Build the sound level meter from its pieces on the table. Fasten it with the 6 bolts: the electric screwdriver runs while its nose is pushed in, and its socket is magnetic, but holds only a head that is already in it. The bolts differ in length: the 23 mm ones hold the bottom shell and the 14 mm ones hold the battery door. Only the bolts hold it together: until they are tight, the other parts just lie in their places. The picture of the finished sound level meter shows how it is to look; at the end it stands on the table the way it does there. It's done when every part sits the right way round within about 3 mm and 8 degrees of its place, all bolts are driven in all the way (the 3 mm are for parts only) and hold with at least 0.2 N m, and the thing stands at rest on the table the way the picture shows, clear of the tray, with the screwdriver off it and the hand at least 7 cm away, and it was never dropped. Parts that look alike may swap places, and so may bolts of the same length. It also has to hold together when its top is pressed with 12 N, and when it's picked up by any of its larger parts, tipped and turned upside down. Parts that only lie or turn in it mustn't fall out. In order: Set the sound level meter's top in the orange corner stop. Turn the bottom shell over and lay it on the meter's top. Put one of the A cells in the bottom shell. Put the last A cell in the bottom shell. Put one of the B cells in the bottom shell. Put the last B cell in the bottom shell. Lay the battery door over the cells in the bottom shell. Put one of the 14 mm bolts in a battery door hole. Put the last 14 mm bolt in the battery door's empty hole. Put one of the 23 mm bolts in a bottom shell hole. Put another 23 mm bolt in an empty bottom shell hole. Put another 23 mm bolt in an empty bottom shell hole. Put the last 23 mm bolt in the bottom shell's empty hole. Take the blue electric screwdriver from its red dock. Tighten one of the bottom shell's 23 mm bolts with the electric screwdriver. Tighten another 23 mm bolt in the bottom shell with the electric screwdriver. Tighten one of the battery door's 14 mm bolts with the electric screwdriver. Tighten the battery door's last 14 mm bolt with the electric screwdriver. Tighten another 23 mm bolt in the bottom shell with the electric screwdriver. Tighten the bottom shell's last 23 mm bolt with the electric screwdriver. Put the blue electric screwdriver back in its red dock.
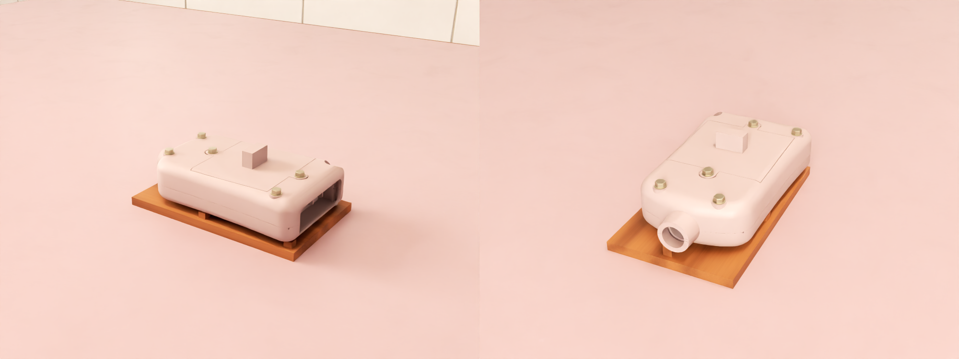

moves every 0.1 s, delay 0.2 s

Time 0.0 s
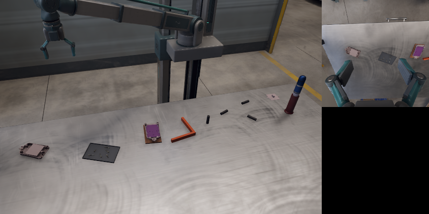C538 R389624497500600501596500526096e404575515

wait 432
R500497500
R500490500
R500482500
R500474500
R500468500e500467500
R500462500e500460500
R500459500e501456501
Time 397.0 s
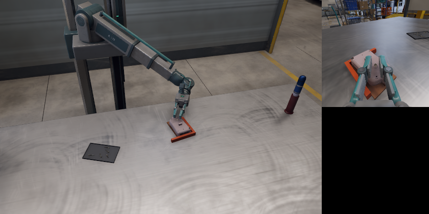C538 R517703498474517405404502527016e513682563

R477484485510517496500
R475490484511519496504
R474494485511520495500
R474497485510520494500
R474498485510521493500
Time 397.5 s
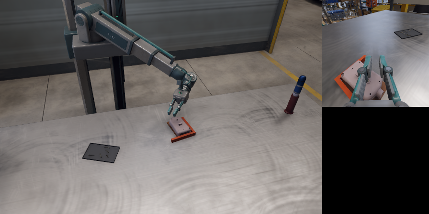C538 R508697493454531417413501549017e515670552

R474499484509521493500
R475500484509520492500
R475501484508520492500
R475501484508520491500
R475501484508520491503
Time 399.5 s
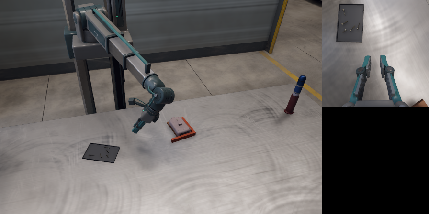C538 R466699466449586508516501599026e482645482

R476502482497520489500
R476502483496520489500
R476502483495519489500
R477503483494519490500
R477503483494519491500
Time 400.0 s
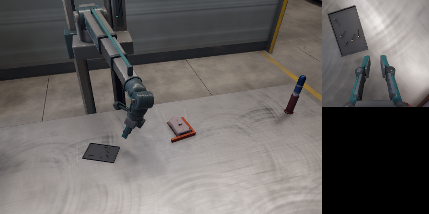C538 R456700458468594516545500589024e463642472

R478504483494518491500
R478504483494518491505
R479505485493517492500
R481506486493517493500
R481507487493516493496
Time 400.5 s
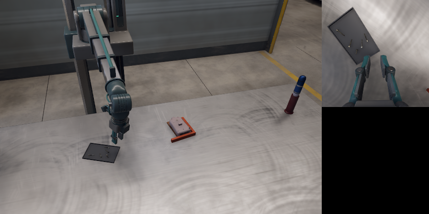C538 R447701450486598514567500574029e447641467

R482509487493516494500
R481512487493515494500
R483515487493514495500
R485519488494511496500
R490522491495508498500
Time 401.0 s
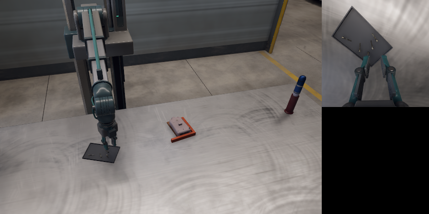C538 R439706444497600505583499556025e434644466

R494519495497505499500
hold
hold
R500501500
hold
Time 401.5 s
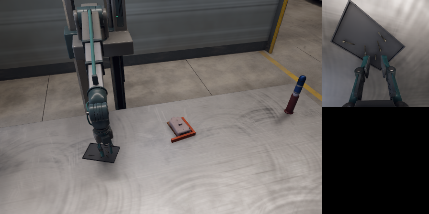C538 R436712442500600501587500550025e431650466

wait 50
R500500500500500500486
R500502500
R500504500
R500506500500501500500
R501507500
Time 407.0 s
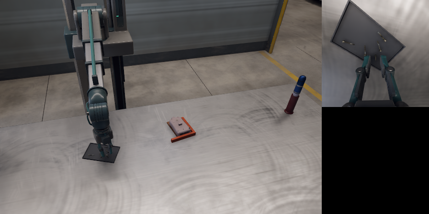C538 R436712442499600501587500550010e431650466

R501508500
R501507500
R500506500
R500506500
R499506500
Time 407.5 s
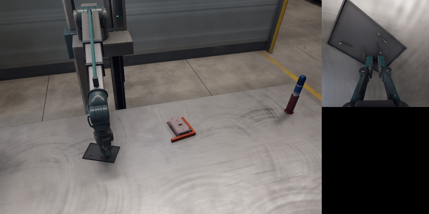C538 R437715442499600501587500549011e431653466

R500506500
R500500500
hold
hold
hold
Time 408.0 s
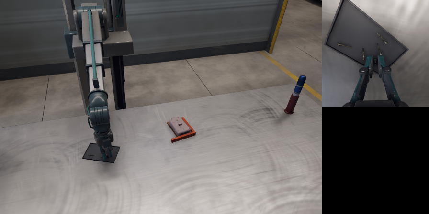C538 R437717442500600501587500549011e431654466

hold
hold
R500500500500500500494
R500500500500500500494
R500500500500500500489
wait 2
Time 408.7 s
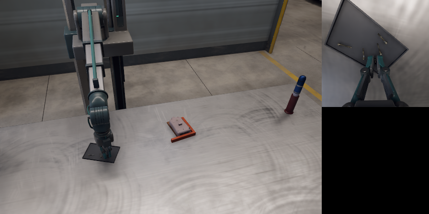C538 R436717442499600501587500549007e431654466

hold
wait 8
R498498501
R496494504
R492493507
R488494510
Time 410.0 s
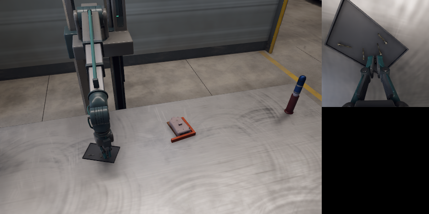C538 R436716442499600501587500549006e430653466

R485497512
R484498513
R483499514
R482500514
R485502511
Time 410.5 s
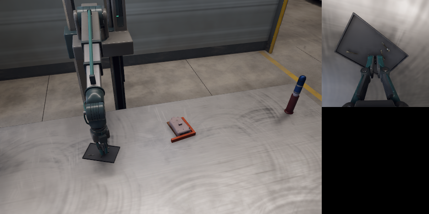C538 R431714447500600501587500549006e425652471

R491505507500500500515
R497506502500500500505
R499505500
hold
hold
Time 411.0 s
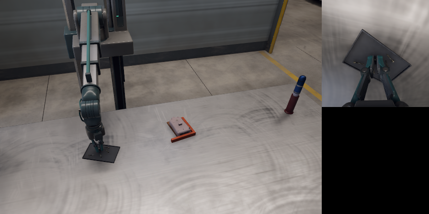C538 R426716450500600501587500549016e421653474

R498500503
R496500508
R495500509
R497501507
hold
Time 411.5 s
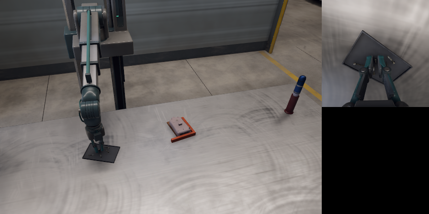C538 R425716451500600501587500549011e420653476

hold
R500500500500500500489
hold
hold
hold
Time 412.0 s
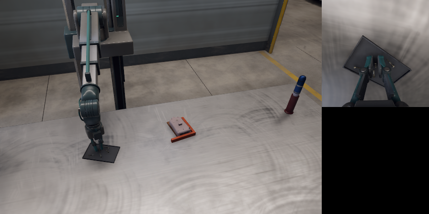C538 R425716453500600501587500549007e420653477

hold
hold
hold
hold
hold
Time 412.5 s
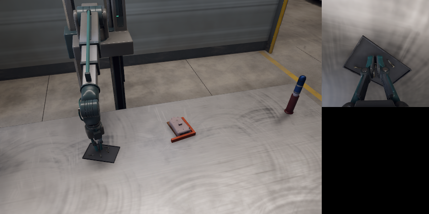C538 R425716452500600501587500549006e420653477

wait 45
R500497500
R500488500
R502477501500501500500
R509469502501506501500
R518467504503512502500
R526474506506518502500
R531483507507521502500
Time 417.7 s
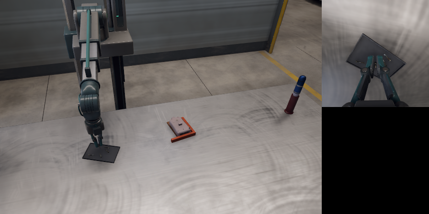C538 R427707453499600502590500544006e423645477

R534490508508523502500
R535493508507523502500
R536493509507523501500
R536494510508523500500
R536496510508523500500
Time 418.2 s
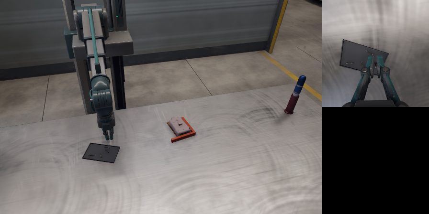C538 R441701457498599513599500512006e436641474

R537497509509523499500
R537497508509523499500
R538497508510522497500
R540496509512521496500
R541496510513520495500
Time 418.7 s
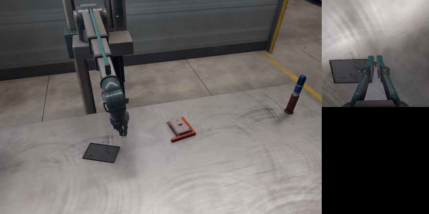C538 R457700461505597525598501478006e446641471

R543495511514519494500
R544494511515517493500
R545494511517516491500
R544494510517514490500
R544494510518513488500
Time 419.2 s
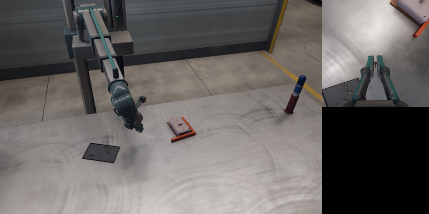C538 R475698466522588542588501452006e454643466

R544494510518511487500
R543494510519509486500
R542495511519507486500
R540495511518506485500
R539495510518505484500
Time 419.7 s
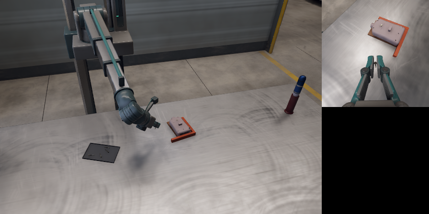C538 R494695471544568558579501439006e460651461

R538496509518505484500
R539498508518505484500
R538499507518505483500
R537501507518504483500
R534509507516504484500
